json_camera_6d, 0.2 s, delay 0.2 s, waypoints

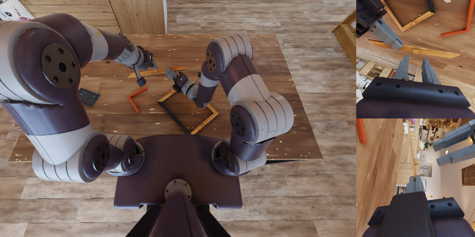R -48 -226 679, -70 -64 33, -22 -25 -94, 4. L -126 -232 622, 21 -13 97, -98 5 21, 36. Base. Head 0 68. Camera 792, 0 -38 -93
{"right": {"position": [-0.048, -0.226, 0.679], "rotation": [-0.681, 0.732, -0.030, -0.223, -0.245, -0.943], "gripper": 0.004}, "left": {"position": [-0.126, -0.232, 0.622], "rotation": [0.075, 0.991, 0.114, -0.976, 0.049, 0.214], "gripper": 0.036}, "base": [0.000, 0.000, 0.000], "head": [-0.001, 1.185]}

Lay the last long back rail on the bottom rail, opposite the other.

{"right": {"position": [-0.048, -0.225, 0.680], "rotation": [-0.681, 0.732, -0.030, -0.223, -0.246, -0.943], "gripper": 0.000}, "left": {"position": [-0.122, -0.237, 0.642], "rotation": [0.099, 0.988, 0.118, -0.974, 0.072, 0.215], "gripper": 0.036}, "base": [0.001, 0.000, 0.001], "head": [0.006, 1.187]}
